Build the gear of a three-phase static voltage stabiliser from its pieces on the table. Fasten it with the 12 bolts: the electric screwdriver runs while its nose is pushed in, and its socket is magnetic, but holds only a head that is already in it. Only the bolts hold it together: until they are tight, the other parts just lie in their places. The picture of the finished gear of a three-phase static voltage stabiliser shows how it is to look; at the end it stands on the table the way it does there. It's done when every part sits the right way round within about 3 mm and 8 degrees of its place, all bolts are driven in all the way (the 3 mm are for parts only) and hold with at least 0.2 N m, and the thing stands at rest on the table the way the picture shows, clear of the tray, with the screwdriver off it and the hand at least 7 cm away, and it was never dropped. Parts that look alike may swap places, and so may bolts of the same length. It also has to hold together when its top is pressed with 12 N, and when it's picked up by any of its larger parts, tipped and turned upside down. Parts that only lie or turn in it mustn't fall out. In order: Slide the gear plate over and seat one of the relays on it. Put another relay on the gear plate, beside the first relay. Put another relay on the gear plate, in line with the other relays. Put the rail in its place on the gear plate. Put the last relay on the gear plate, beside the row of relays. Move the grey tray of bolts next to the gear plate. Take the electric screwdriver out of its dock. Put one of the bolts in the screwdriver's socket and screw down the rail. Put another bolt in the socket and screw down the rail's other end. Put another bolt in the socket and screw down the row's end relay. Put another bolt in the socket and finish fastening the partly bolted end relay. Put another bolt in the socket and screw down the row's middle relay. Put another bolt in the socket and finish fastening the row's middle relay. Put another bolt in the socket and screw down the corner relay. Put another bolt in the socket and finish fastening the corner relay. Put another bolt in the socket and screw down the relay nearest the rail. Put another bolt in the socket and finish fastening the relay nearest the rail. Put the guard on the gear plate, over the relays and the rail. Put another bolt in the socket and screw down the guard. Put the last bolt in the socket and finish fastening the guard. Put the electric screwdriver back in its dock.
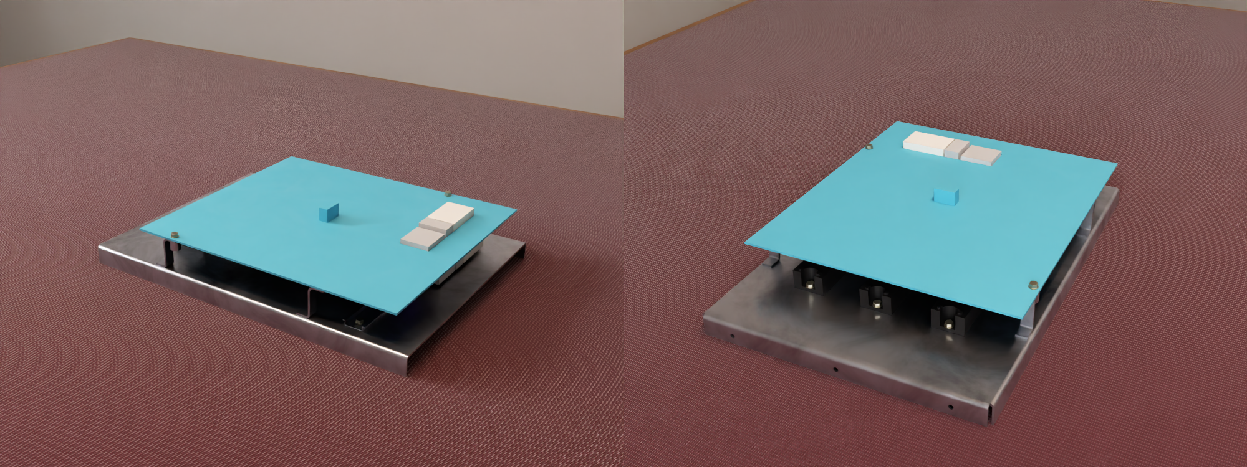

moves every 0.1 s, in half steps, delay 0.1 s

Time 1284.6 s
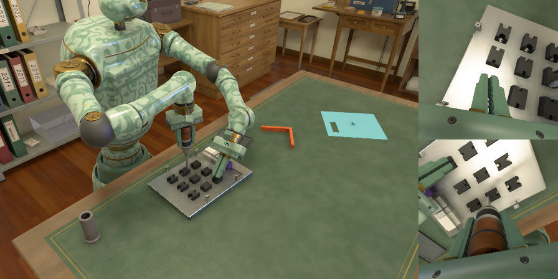C534 R482658472500600499412500453038e431610421 L507683458459574446420500560004e510628556

hold
hold
hold
R500506500
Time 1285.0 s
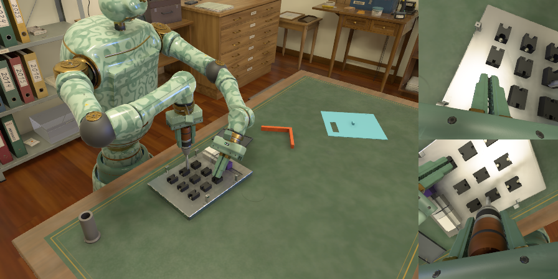C534 R482658472500600499412500453038e431610421 L507683458459574446420500560004e510628556

hold
hold
hold
hold
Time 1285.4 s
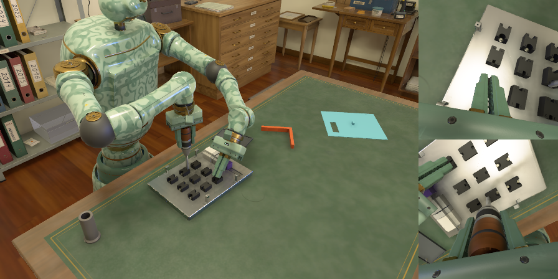C534 R482658472500600499412500453038e431610421 L507683458459574446420500560004e510628556

R500506500
hold
hold
hold
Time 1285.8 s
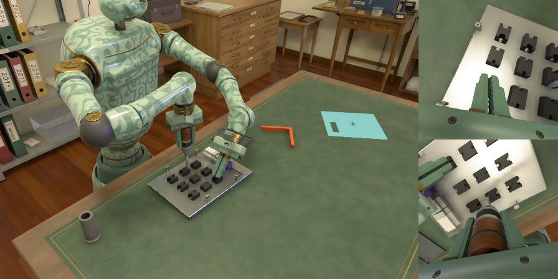C534 R482658472500600499412500453038e431610421 L507683458459574446420500560004e510628556

hold
Re500496500
hold
L500502500
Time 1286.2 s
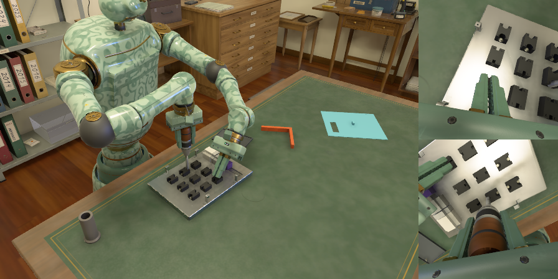C534 R482658472500600499412500453038e431609421 L507683458459574446420500560004e510628556

R500506502 L500506500
L500508500
R502506500 L500510500
R502506500
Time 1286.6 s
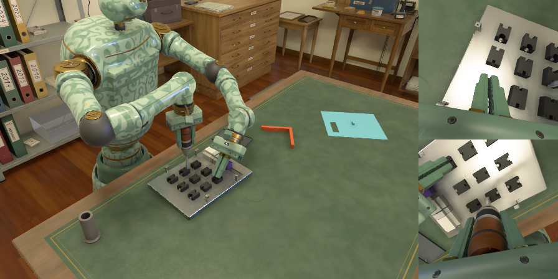C534 R482658472500600499412500453038e431609421 L507683458459573446420500560004e510628556

hold
R500508500
hold
hold
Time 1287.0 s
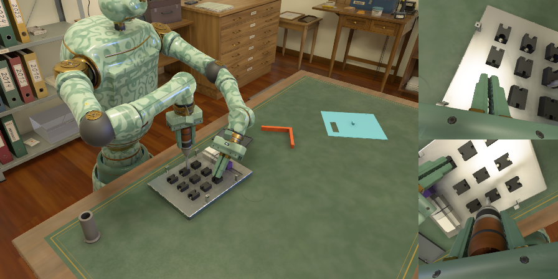C534 R482659472500600499412500453038e431610421 L507683458459573445420500560004e510628556

L500512500
hold
hold
hold
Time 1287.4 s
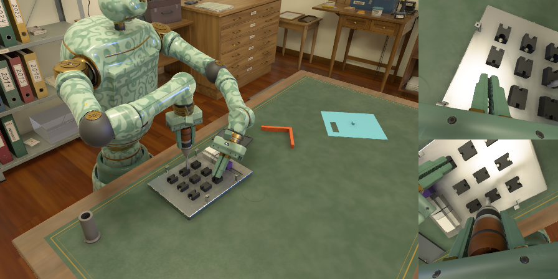C534 R482659472500600499412500453038e431610421 L507683458459573445420500560004e510628556

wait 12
R502500500
R500492500
R500476500
R500460498
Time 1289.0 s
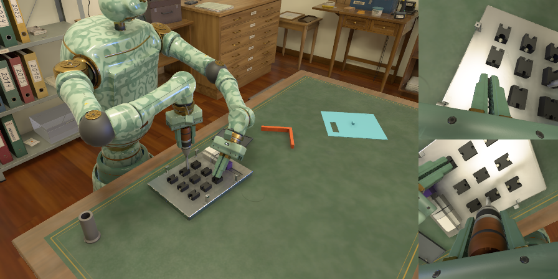C534 R482657472501600499412500453038e431609421 L507683458459573445420500560004e510628556

R498448498
R496448494500498500500 L500510500
R502450478500494500500 L502502504
R509456459500488500500 L505490508502500498504
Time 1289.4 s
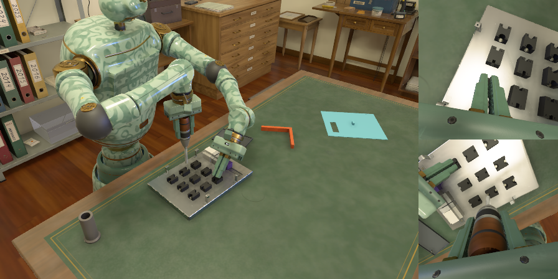C534 R482646469501600500413501451038e429602420 L507683458459573446420500560004e510628556

R513462439500484500500 L511468515
R510466425498480500500 L514448523502500498517
R511466417498478500500 L514450547506500496500
R511466415500478500500 L512460573511500493534
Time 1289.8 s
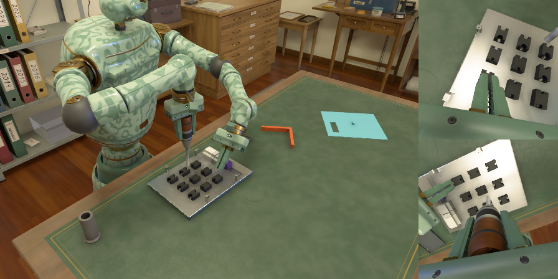C534 R484638453501600500421500439038e423595417 L510674464461575448420500560004e516622563

R513470415500476500500 L511468591515500489500
R515472415498476500500 L508472599517500489524
R513474415498478500500 L506476601517502489500
R513474413498478500500 L508478601517502489507
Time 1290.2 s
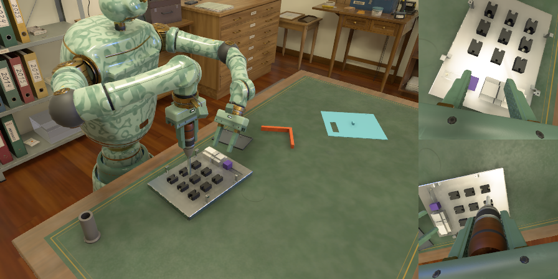C534 R487632434500600500433500426038e418590417 L513667485468584456420501560052e523612581

R513472411498476498500 L510476603519500487500
R513472413498476498500 L512472603519500487500
R511474417498478500500 L512470601519502489500
R510474423498480500500 L510472599519502489500
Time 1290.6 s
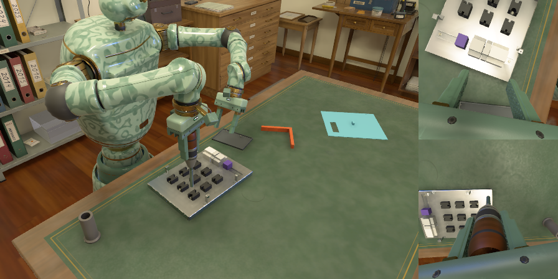C534 R490627414500600500448500415038e418586418 L516662507477592467420501560059e525602597

R507478442498486500500 L510474599519500489500
R505486464498490500500 L510474599519500487504
R503492482 L508474601519502487500
L506472601519502489500
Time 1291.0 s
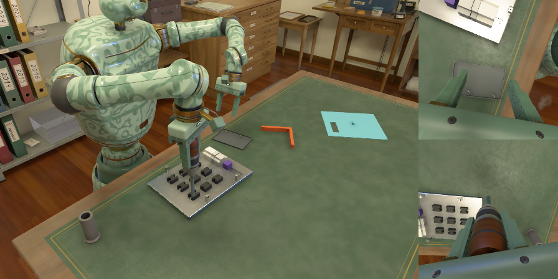C534 R491624405500600500455500411038e421583419 L518656529486597479420501560063e523594612

L508472599519500489500
R498496502 L512470597519500487500
L512470595519500487500
L509468591519500489503
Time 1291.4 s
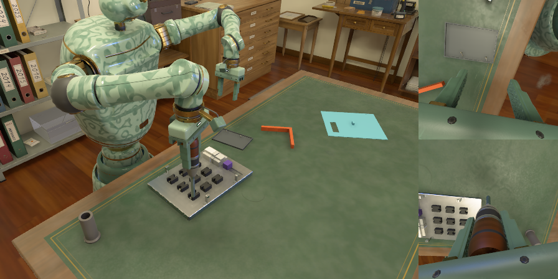C534 R491624405500600500455500411038e421583419 L521649550495600492420501560063e518588627

L504476571515500493500
L502486546508500495494
L502494524506500496500
hold
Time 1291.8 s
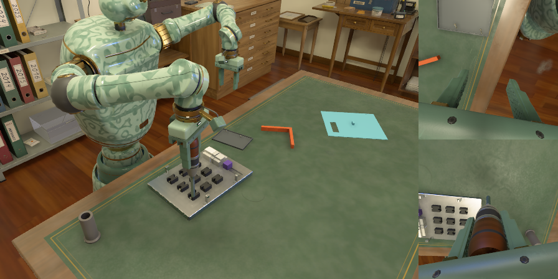C534 R491624405500600500455500411038e421583419 L522646561499600499420500560060e514586634

hold
hold
L498498502
hold
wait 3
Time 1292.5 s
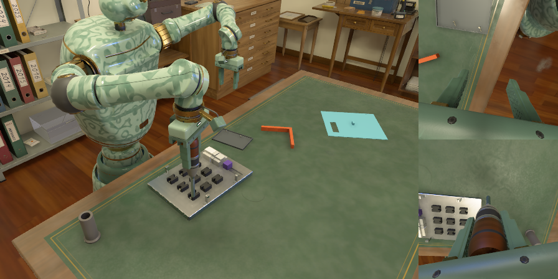C534 R491624405500600500455500411038e421583419 L522646561499600499420500560060e514585633

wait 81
B501504495
B502516482
B504530465
B507542451
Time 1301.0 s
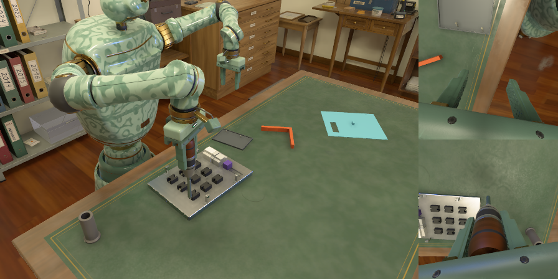C534 R486624405500600500450500414038e417583424 L526646560500600500424500565060e522585632

B509550442
B509551441
B508545447
B506534460
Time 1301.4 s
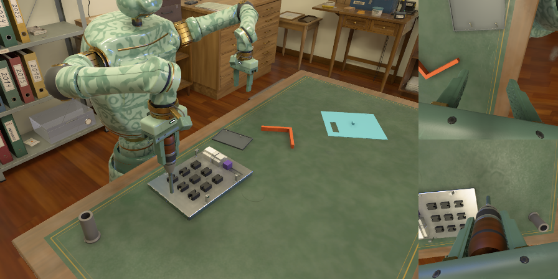C534 R474624410500600499436500423038e408583439 L539646555499600499436500577060e547586627

B503520477
B500510489
B498514485
B497526472
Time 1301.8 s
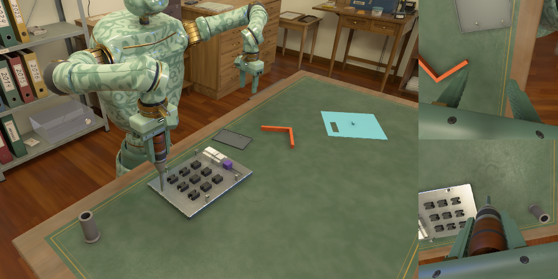C534 R468624411500600500431500427038e405583446 L542646552499600500441500580060e555586624

B497537460
B497544452
B496546448
B496545448
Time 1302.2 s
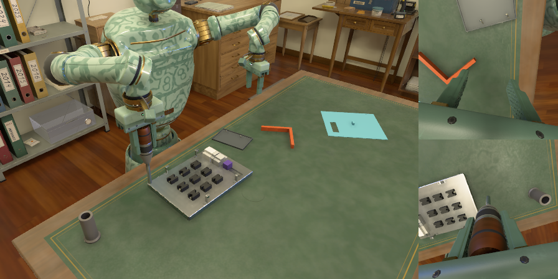C534 R456624421500600499422500438038e398583464 L550646550499600500453500588060e572586619

B497539456
B497530467
B498516482
B499508491
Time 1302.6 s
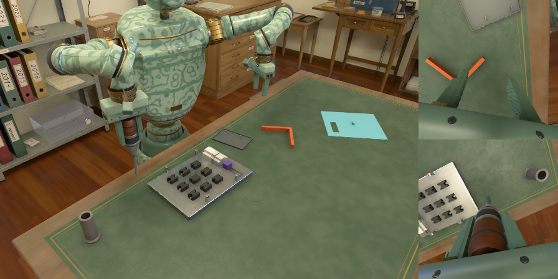C534 R448624429500600499416499446038e395583476 L554646548499600500462500592060e583586613

B496511486
B491521474
B488531463
B486538454
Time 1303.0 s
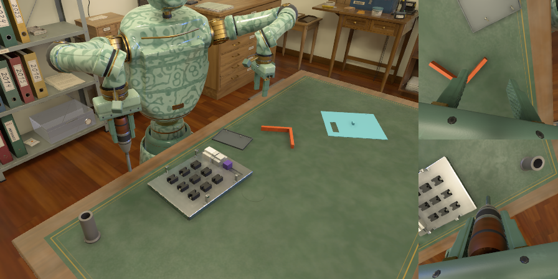C534 R440624436500600500412500453038e391583488 L555646546499600500469500595060e590585610

B485541450
B485541450
B486536455
B489528465
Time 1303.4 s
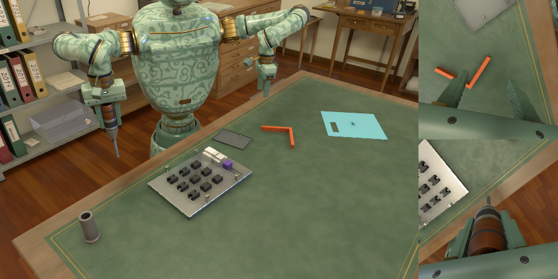C534 R427624453500600499406500466038e386583512 L557646545499600500483500599060e600585603

B493519478
B496509490
B494507489
B489515478
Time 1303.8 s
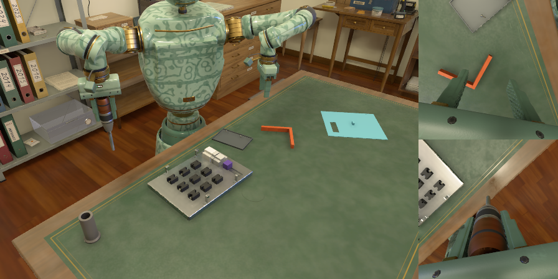C534 R423625459500600500404500471038e385583520 L557646544499600500489500599060e604586601

B482524464
B477531454
B475535449
B475535448
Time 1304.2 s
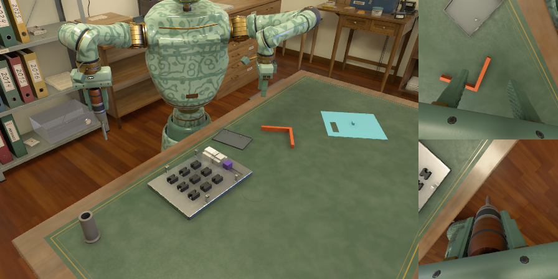C534 R410624480500600499401500484038e381583545 L555646546499600500502500600060e609585595

B478531453
B482525462
B487517474
B494508489
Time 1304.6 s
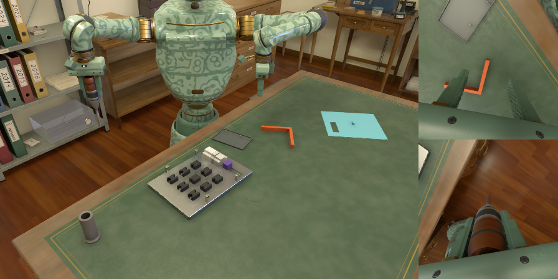C534 R402624498500600499400500496038e380583566 L553646547499600500514500599060e612585589

hold
hold
hold
hold
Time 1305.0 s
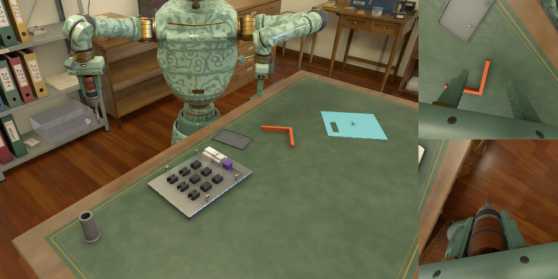C534 R402624499500600500400500496038e380583567 L553646547499600500514500599060e613586589

hold
hold
hold
hold
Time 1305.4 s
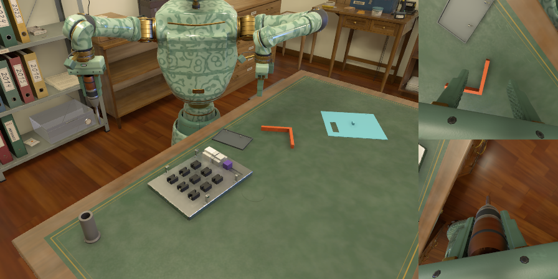C534 R402624498500600499400500496038e380583567 L553646547499600500514500599060e613586589

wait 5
L506500500500498500500
L518502495500494500500
L539506491500486500495
L561510487500478500500
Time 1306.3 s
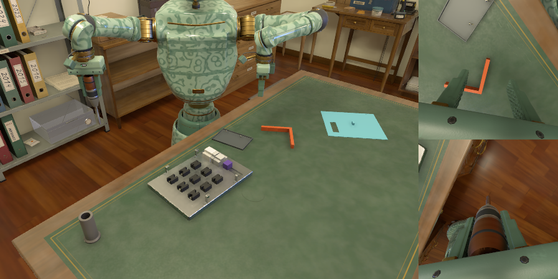C534 R402624498500600499400500496038e380583567 L556646546499600500510500599060e614587592

L576512482500472500496
L586514481500470500500
L590516481500468498496
L588518479498468498500
